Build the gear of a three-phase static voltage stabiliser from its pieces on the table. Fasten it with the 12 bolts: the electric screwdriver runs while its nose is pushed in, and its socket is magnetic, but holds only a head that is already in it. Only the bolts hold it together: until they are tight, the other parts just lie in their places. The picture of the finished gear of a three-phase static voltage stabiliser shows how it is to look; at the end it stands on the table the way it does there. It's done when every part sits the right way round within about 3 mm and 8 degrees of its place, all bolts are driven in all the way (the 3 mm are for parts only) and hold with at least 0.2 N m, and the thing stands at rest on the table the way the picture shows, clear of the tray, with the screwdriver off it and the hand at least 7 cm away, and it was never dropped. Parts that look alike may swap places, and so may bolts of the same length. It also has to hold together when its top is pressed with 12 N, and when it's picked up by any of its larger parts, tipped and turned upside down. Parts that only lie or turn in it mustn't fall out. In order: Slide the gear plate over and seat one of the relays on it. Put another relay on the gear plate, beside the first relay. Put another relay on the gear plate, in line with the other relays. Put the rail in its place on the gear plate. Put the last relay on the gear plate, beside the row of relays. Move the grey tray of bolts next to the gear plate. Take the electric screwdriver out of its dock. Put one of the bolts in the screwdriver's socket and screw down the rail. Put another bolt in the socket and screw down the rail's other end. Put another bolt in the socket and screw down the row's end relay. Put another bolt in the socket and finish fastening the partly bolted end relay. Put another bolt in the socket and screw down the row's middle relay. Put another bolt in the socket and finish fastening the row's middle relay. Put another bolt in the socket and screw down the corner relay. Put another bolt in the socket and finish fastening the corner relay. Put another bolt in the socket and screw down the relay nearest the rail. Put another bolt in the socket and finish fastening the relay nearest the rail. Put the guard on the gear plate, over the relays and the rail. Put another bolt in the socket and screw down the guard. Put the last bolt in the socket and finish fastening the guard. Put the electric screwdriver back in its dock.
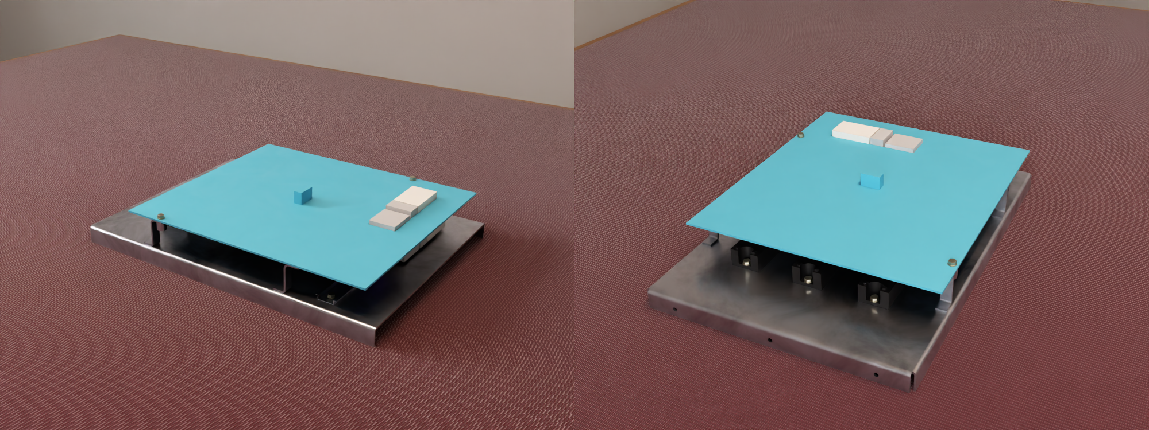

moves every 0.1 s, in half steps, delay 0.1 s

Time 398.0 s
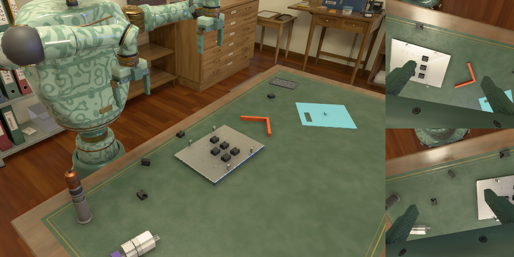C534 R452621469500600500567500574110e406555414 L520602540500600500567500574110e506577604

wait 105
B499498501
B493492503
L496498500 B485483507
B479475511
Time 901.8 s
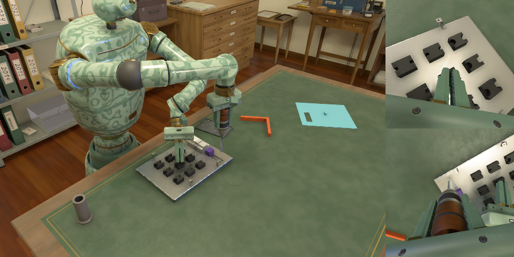C534 R529646467501600499412500453038e458588449 L490681459503574432400500495005e511639566

L514458553510500501500
L526476570518500501504
L533490585524502502500
L536498595526502502500
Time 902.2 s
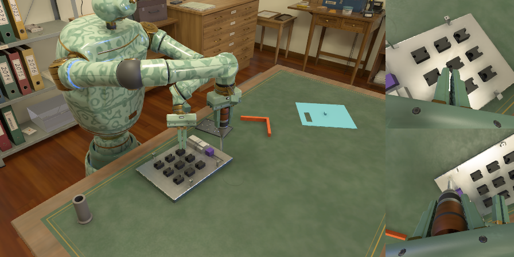C534 R529646467501600499412500453038e458588449 L494673472503580440400500495007e519631575

L538500597528500502500
L540500596530500502500
L542506598530502500500
L542510600528502500500
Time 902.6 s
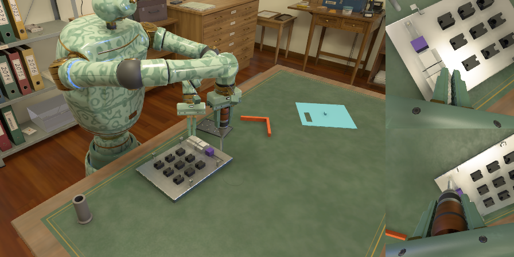C534 R529646467501600499412500453038e458588449 L503673493502590457400500496007e523622588

L540510600528500502500
L538512597528500502500
L540514598530502502500
L538516595530502502500
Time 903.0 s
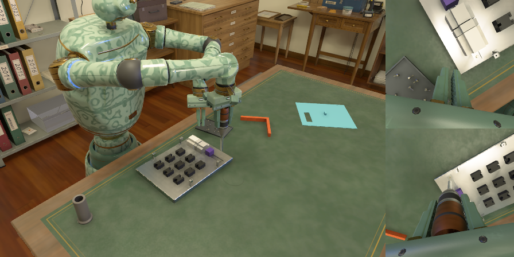C534 R529646467501600499412500453038e458589449 L513676515501597476400500496007e525616600

L537518593528500502500
L533524585524500502500
L523534564518500501500
L513540539512500499500
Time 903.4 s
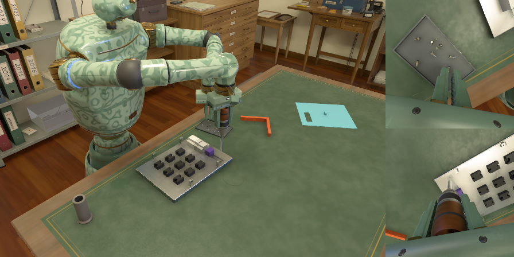C534 R529646467501600499412500453038e458588449 L521681533499600494400499497007e525614608

L505534518508500499500
L500524504
L500514500
hold
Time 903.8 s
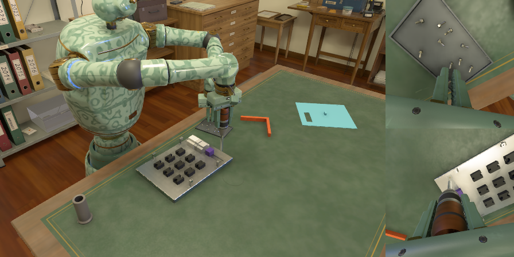C534 R529646467501600499412500453038e458589449 L522688537500600499400500497007e524616608

hold
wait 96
L498500500
L498502500500502500500
L500506500
